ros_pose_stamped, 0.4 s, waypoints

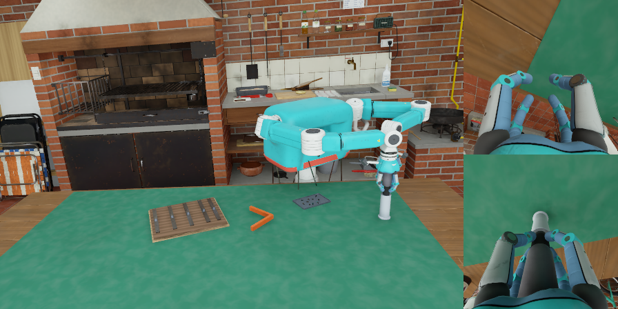R 528 -17 896, 0 0 -100, 1 100 0, 26, tips 0 -19 123, 18 0 124, 0 21 124, -21 0 124. L 343 218 849, -2 1 -100, 65 -76 -2, 40, tips 0 27 123, 26 0 123, 0 -27 123, -27 0 123. Base. Camera 1421 -1127 1543, -85 41 -33, 46 89 -7
right_pose: {position: {x: 0.5282, y: -0.0167, z: 0.8960}, orientation: {x: -0.007, y: -1.000, z: 0.000, w: 0.001}}
right_gripper: {position: 0.0263}
right_thumb: {thumb_x: 0.0000, thumb_y: -0.0192, thumb_z: 0.1234}
right_index: {index_x: 0.0181, index_y: 0.0000, index_z: 0.1240}
right_middle: {middle_x: 0.0000, middle_y: 0.0206, middle_z: 0.1236}
right_ring: {ring_x: -0.0215, ring_y: 0.0000, ring_z: 0.1238}
left_pose: {position: {x: 0.3432, y: 0.2176, z: 0.8490}, orientation: {x: -0.937, y: -0.348, z: 0.005, w: 0.009}}
left_gripper: {position: 0.0397}
left_thumb: {thumb_x: 0.0000, thumb_y: 0.0265, thumb_z: 0.1227}
left_index: {index_x: 0.0265, index_y: 0.0000, index_z: 0.1229}
left_middle: {middle_x: 0.0000, middle_y: -0.0266, middle_z: 0.1231}
left_ring: {ring_x: -0.0271, ring_y: 0.0000, ring_z: 0.1229}
base: {forward: 0.0000, left: 0.0000, turn_left: 0.000}

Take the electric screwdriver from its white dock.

right_pose: {position: {x: 0.5284, y: -0.0165, z: 0.8969}, orientation: {x: -0.004, y: -1.000, z: 0.001, w: -0.001}}
right_gripper: {position: 0.0076}
right_thumb: {thumb_x: 0.0000, thumb_y: 0.0055, thumb_z: 0.1092}
right_index: {index_x: -0.0133, index_y: 0.0000, index_z: 0.1016}
right_middle: {middle_x: 0.0000, middle_y: -0.0106, middle_z: 0.1026}
right_ring: {ring_x: 0.0131, ring_y: 0.0000, ring_z: 0.1016}
left_pose: {position: {x: 0.3433, y: 0.2175, z: 0.8490}, orientation: {x: -0.936, y: -0.351, z: 0.004, w: 0.010}}
left_thumb: {thumb_x: 0.0000, thumb_y: 0.0266, thumb_z: 0.1226}
left_index: {index_x: 0.0274, index_y: 0.0000, index_z: 0.1229}
left_middle: {middle_x: 0.0000, middle_y: -0.0265, middle_z: 0.1230}
left_ring: {ring_x: -0.0274, ring_y: 0.0000, ring_z: 0.1229}
base: {forward: -0.0013, left: -0.0001, turn_left: 0.001}
